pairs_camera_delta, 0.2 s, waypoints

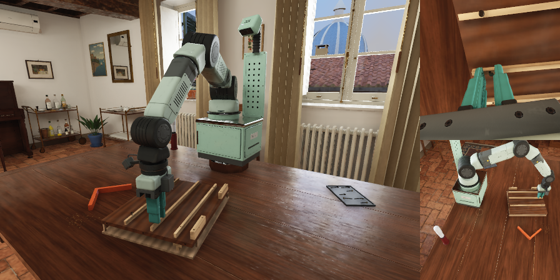R -139 197 595, 0 97 24, 28 -23 93, 17. Camera 406, -1 -97 -24

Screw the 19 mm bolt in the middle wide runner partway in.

grip=-17
